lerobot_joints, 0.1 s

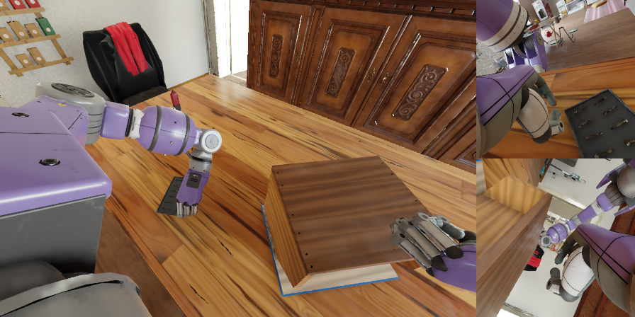R joints 57 60 -38 122 129 -43 -145, 433 -55 277, 65 72 -23, -74 67 0, 2, tips 18 34 106, 18 59 108, 6 43 74, -10 40 66. L joints 84 72 -92 95 108 -92 -127, 266 363 33, -19 7 -98, 85 52 -13, 2, tips 17 -35 106, 18 -59 108, 7 -44 74, -10 -40 66. Torso joints 430. Base. Head 41 46. Camera 148 53 554, 53 46 -72, 66 -75 0
{"right_j1.pos": 56.8, "right_j2.pos": 60.0, "right_j3.pos": -38.5, "right_j4.pos": 122.0, "right_j5.pos": 128.6, "right_j6.pos": -43.5, "right_j7.pos": -144.5, "right_grip.pos": 2, "right_thumb_x.pos": 18.0, "right_thumb_y.pos": 34.4, "right_thumb_z.pos": 106.4, "right_index_x.pos": 18.3, "right_index_y.pos": 59.1, "right_index_z.pos": 107.5, "right_middle_x.pos": 6.5, "right_middle_y.pos": 43.0, "right_middle_z.pos": 73.8, "right_ring_x.pos": -9.9, "right_ring_y.pos": 40.4, "right_ring_z.pos": 65.9, "left_j1.pos": 83.7, "left_j2.pos": 71.5, "left_j3.pos": -92.3, "left_j4.pos": 95.2, "left_j5.pos": 107.7, "left_j6.pos": -91.7, "left_j7.pos": -126.5, "left_grip.pos": 2, "left_thumb_x.pos": 17.3, "left_thumb_y.pos": -34.8, "left_thumb_z.pos": 106.1, "left_index_x.pos": 18.2, "left_index_y.pos": -58.9, "left_index_z.pos": 107.9, "left_middle_x.pos": 6.6, "left_middle_y.pos": -43.7, "left_middle_z.pos": 73.8, "left_ring_x.pos": -9.8, "left_ring_y.pos": -40.5, "left_ring_z.pos": 65.8, "t1.pos": 430.1, "forward.pos": 0.0, "left.pos": 0.0, "turn_left.pos": 0.0, "pan.pos": 41.0, "tilt.pos": 45.7}

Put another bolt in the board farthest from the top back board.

{"right_j1.pos": 56.8, "right_j2.pos": 60.0, "right_j3.pos": -38.5, "right_j4.pos": 122.0, "right_j5.pos": 128.7, "right_j6.pos": -43.5, "right_j7.pos": -144.6, "right_grip.pos": 2, "right_thumb_x.pos": 18.1, "right_thumb_y.pos": 34.4, "right_thumb_z.pos": 106.4, "right_index_x.pos": 18.2, "right_index_y.pos": 59.1, "right_index_z.pos": 107.5, "right_middle_x.pos": 6.5, "right_middle_y.pos": 43.0, "right_middle_z.pos": 73.6, "right_ring_x.pos": -9.8, "right_ring_y.pos": 40.4, "right_ring_z.pos": 66.0, "left_j1.pos": 82.5, "left_j2.pos": 70.2, "left_j3.pos": -93.0, "left_j4.pos": 93.1, "left_j5.pos": 106.6, "left_j6.pos": -91.9, "left_j7.pos": -126.5, "left_grip.pos": 1, "left_thumb_x.pos": 17.4, "left_thumb_y.pos": -34.8, "left_thumb_z.pos": 106.1, "left_index_x.pos": 18.0, "left_index_y.pos": -58.4, "left_index_z.pos": 108.0, "left_middle_x.pos": 6.6, "left_middle_y.pos": -43.7, "left_middle_z.pos": 73.9, "left_ring_x.pos": -9.8, "left_ring_y.pos": -40.5, "left_ring_z.pos": 65.3, "t1.pos": 430.2, "forward.pos": 0.0, "left.pos": 0.0, "turn_left.pos": 0.0, "pan.pos": 41.0, "tilt.pos": 45.7}
